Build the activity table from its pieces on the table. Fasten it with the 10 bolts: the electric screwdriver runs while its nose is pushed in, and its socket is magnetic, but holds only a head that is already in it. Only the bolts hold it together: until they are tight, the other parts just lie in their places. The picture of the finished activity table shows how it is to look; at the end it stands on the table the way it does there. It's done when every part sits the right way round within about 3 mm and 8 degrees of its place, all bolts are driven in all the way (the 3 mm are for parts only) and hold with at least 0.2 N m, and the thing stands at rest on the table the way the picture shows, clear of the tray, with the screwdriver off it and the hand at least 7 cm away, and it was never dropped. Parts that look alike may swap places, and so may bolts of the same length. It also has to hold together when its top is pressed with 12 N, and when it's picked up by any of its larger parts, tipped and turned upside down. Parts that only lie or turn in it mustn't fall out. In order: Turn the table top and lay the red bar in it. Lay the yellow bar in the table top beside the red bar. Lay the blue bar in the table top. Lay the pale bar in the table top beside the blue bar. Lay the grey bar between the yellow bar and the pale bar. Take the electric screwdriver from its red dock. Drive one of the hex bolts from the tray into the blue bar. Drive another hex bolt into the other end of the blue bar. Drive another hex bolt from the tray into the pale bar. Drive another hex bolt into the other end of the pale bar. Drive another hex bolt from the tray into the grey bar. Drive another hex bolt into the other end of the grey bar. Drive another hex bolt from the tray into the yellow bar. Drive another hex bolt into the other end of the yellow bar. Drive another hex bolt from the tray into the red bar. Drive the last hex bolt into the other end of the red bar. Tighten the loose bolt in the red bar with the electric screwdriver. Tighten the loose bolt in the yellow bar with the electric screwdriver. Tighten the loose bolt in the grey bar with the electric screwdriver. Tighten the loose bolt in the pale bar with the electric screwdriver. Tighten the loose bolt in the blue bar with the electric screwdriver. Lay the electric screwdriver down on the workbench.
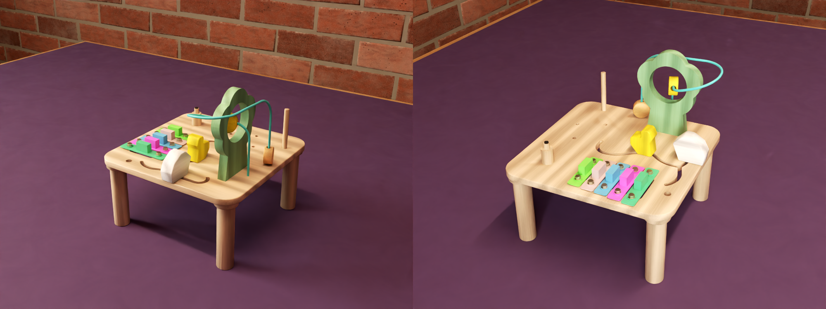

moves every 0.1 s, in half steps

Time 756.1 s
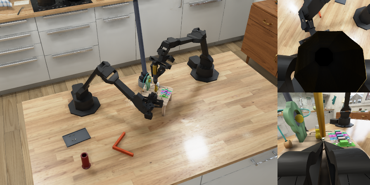C539 R523799617534523591594503465002 L521764613469589468433503574028

hold
hold
hold
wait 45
L502446510
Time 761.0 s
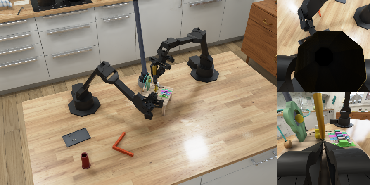C539 R523799617534523591594503465002 L520765613469589468433504574028

L502446512
L503448514
L503448514
L502450512
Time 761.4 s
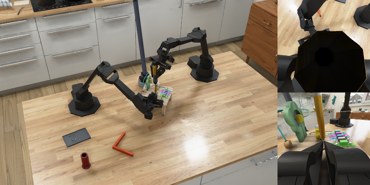C539 R523799617534523591594503465002 L521765613469589468433504574028

L502452510
L504454509
L504456511
L504458511
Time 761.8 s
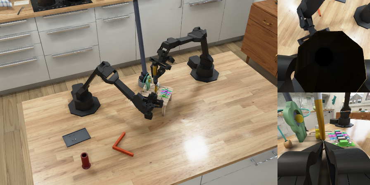C539 R523799617534523591594503465002 L521766614469589467433504574028

L504460511
L504464509
L502464510
L502464510
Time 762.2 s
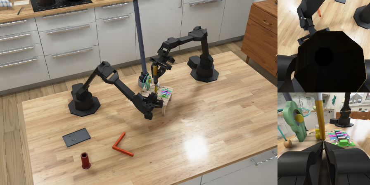C539 R523799617534523591594503465002 L521766614468589467433504574028

L504462507493506508500
L507462505495514507500
L509462504495522507500
L509462504497524507500
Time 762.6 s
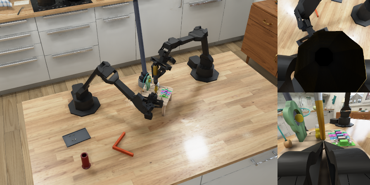C539 R523799617534523591594503465002 L521766615465589470440504580028

L509464502495520507500
R503482495 L506464501
hold
hold
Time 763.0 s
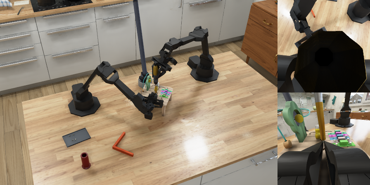C539 R524799617534523591594503465001 L521767615463589473445503584028

hold
hold
hold
hold
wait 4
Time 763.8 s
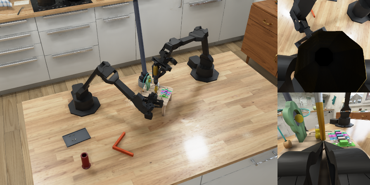C539 R524799617534523591594503465002 L521767615463589473445503584028

hold
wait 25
R503482495499500494514
R503482495499500494508
hold
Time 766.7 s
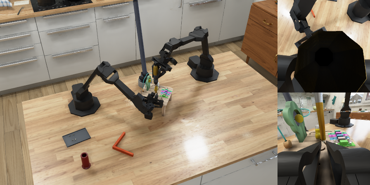C539 R524799617534523591594503465009 L521767615463589473445503584028

hold
R503480493
R504470489498502492500 L501460496
R501462484496502493500 L496456493
R493460477497502495500 L496450493
R484460473495504497500 L496452493
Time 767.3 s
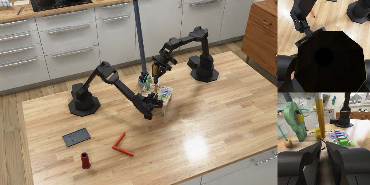C539 R523799616534523591594503465009 L521765615463589473445503584028

R473460467492506500500 L496458499495496505500
R460466464489512504500 L495460503495494505500
R438472460482518512500 L497460507495494505500
R421478453477522517500 L502456512495494505500
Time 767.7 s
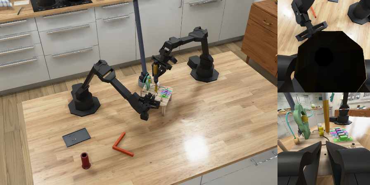C539 R518797611536528589592506461009 L521764614464589472443503582028

R401482449474528522500 L512454516495494505500
R386486446471532527500 L521454522495492505500
R377492442469534529500 L530454526495494505500
R375496441470534531500 L530454528493494506500
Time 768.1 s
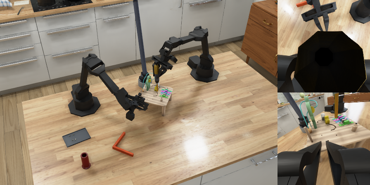C539 R501798603544546578583513446009 L524765616467590473440502580028

R373498439470536531500 L530460528491494508500
R373500439472536532500 L528466525491492508500
R371504439472536532500 L521472522493492508500
R371508439472536532500 L513474516
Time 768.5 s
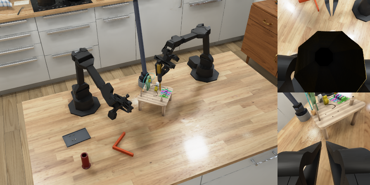C539 R481799594546564561568519429009 L528766619469591471437503578028

R371512439472536532500 L510472508493496506500
R371516439472534532500 L511466502
R371518439474534532500 L508462500
R371520439474534532500 L508460500
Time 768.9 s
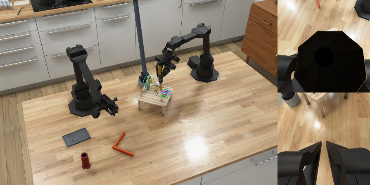C539 R461803584542580543550519415009 L529769620470591472436503577028

R368520438476536534500 L508458500
R368520436476536534500 L508456500
R366520434476534534500
R366522436476534534500
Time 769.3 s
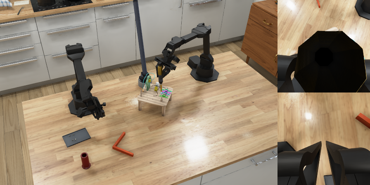C539 R441807574533591526530516406009 L529770620470591472436503577028

R366526436478532533500
R366528438480532533500
R366526434480532533500
R368526434480530531500
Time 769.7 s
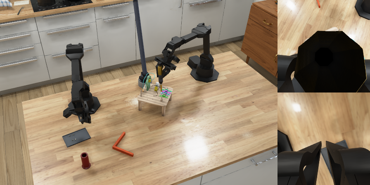C539 R420812565519597511511509401009 L529770620470591472436503577028

R377526438482528530500
R390524443483524526500
R411526457486520521500
R432526469489514517500
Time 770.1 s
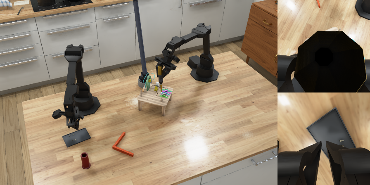C539 R403817557506600503496503400009 L529770620470591472436503577028

R455528481
R471528490497504507500
R485526495499502504500
R489522498
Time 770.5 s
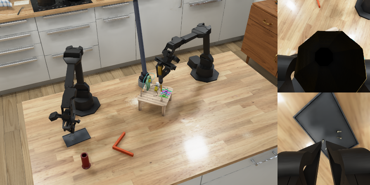C539 R397822555501600500493500400009 L529770620470591472436503577028

R494514499 L506454499
R496508501
hold
hold
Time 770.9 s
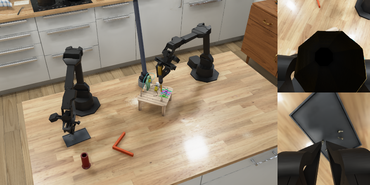C539 R397824555501600500493500400009 L529770620470591472436503577028

hold
hold
hold
hold
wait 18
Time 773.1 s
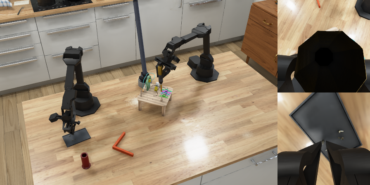C539 R397824555501600500493500400009 L529770620470591472436503577028

hold
hold
hold
hold
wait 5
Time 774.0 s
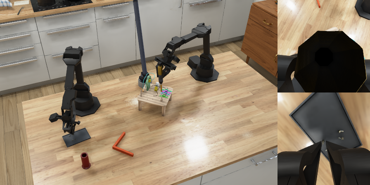C539 R397824555501600500493500400009 L529770620470591472436503577028

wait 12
R497498496
hold
hold
hold
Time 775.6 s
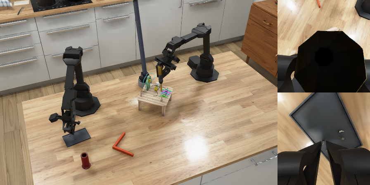C539 R397824555501600500493500400009 L529770620470591472436503577028

hold
hold
hold
hold
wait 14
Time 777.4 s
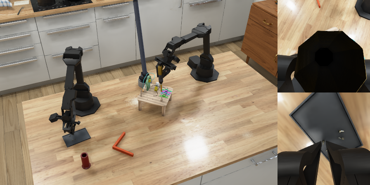C539 R397824555501600500493500400009 L529770620470591472436503577028

hold
hold
hold
hold
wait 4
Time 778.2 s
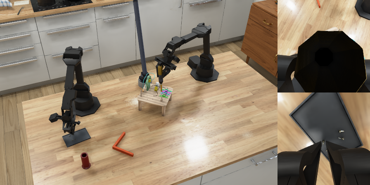C539 R397824555501600500493500400009 L529770620470591472436503577028

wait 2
R497498496 L506454501
R498502498 L509456502
R498506500 L513458503
R500512502 L515460505
R502514502 L515460505
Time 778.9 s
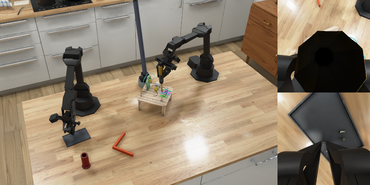C539 R397825556501600500493500400009 L530770621470591472436503577028

R502512500 L513460503
hold
R504504499 L506458501
hold
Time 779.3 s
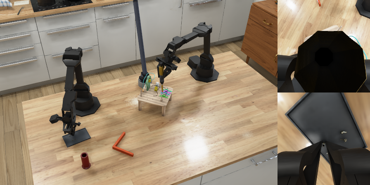C539 R397827556501600500492500400009 L531771621470591471436503577028

hold
R502498500498500500491
hold
L504456499
hold
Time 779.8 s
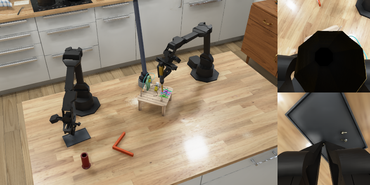C539 R397827556501600500492500400006 L531771621470591471436503577028

hold
R504498497 L504458497
R505498497 L504460497
R511496492
R515492485 L502462500
R518490480 L502464500
R518490480
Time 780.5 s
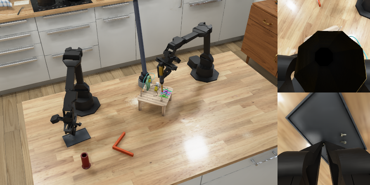C539 R398827555500600501492501400006 L531771621470591471436503577028

R512492481
R507492484498500498514
R503492487498500498505
hold
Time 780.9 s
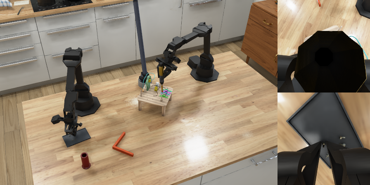C539 R399827555501600502492502400011 L531772621470591471436503577028

R501488484
R501480484496500501500
R497474484
R491472486
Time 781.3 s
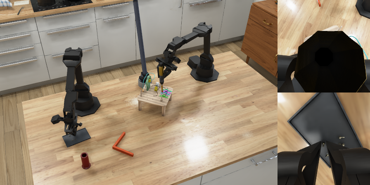C539 R399826555501600503492503400011 L531772621470591471436503577028

R487470486
R481472486
R481476486
hold
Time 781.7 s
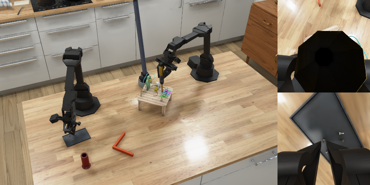C539 R397824555501600503492503400011 L531772621470591471436503577028

hold
R495482485
hold
hold
hold
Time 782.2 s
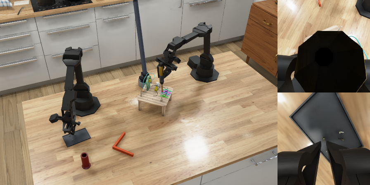C539 R397824555501600503492503400011 L531772621470591471436503577028

hold
hold
hold
hold
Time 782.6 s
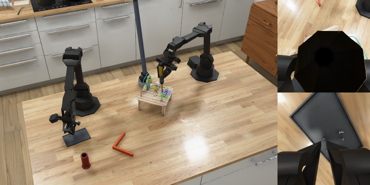C539 R397824555501600503492503400011 L531772621470591471436503577028

hold
hold
hold
hold
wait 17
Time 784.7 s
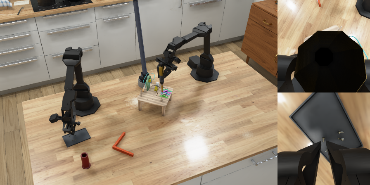C539 R397824555501600503492503400011 L531772621470591471436503577028

hold
hold
hold
hold
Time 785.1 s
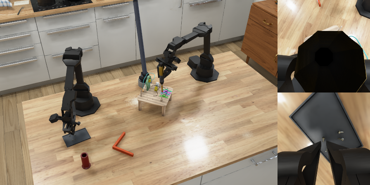C539 R397824555501600503492503400011 L531772621470591471436503577028

hold
hold
hold
hold
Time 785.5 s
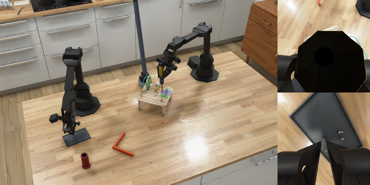C539 R397824555501600503492503400011 L531772621470591471436503577028

hold
hold
hold
hold
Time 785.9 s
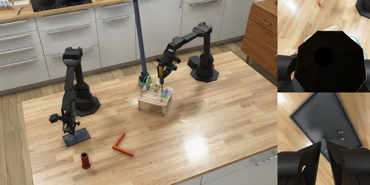C539 R397824555501600503492503400011 L531772621470591471436503577028

hold
hold
hold
hold
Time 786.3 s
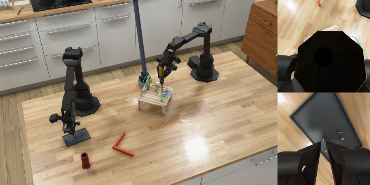C539 R397824555501600503492503400011 L531772621470591471436503577028

hold
hold
hold
hold
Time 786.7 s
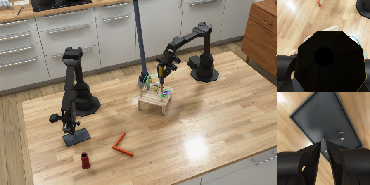C539 R397824555501600503492503400011 L531772621470591471436503577028

hold
hold
hold
hold
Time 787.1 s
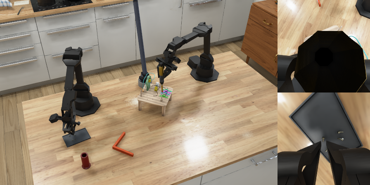C539 R397824555501600503492503400011 L531772621470591471436503577028

hold
hold
R498486490492502502503
R501494496492508502500
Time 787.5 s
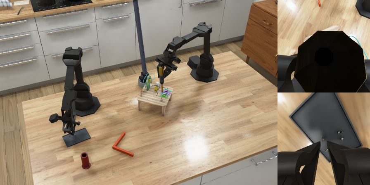C539 R397824555501600502492502400014 L531772621470591471436503577028

R502500500490514502495 L502460500
R503504505492518502500 L502458500
R504502501492518502500 L502458502
R504500499492518502500 L501456506
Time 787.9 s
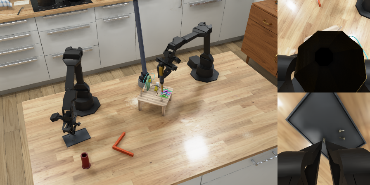C539 R397826556500600500482500402008 L531772621470591471436503577028

R504502497492516502500 L500454508
R502504498 L500454510
R502506498
hold
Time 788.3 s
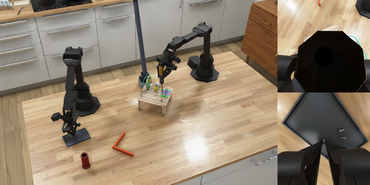C539 R397827556500600498476498403008 L531771621470591471436503577028

L499458506
R500500500 L501460506
R500500500498500500492 L501462506
L499462506
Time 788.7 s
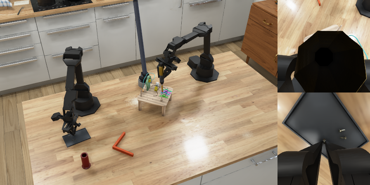C539 R397827556500600498476498403003 L531772622470591471436503577028

L499462504
hold
L498462502
L496464503
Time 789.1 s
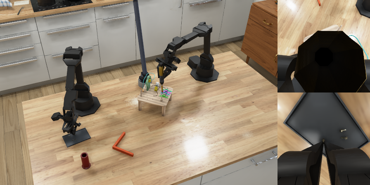C539 R398827556500600498476498403002 L531772622470591471436503576028

hold
hold
L499464504
hold
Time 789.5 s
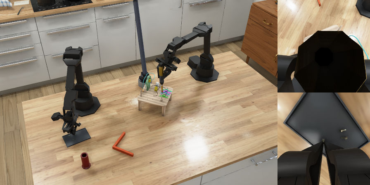C539 R398827556500600498476498403002 L531772621470591471436503576028

hold
hold
hold
hold
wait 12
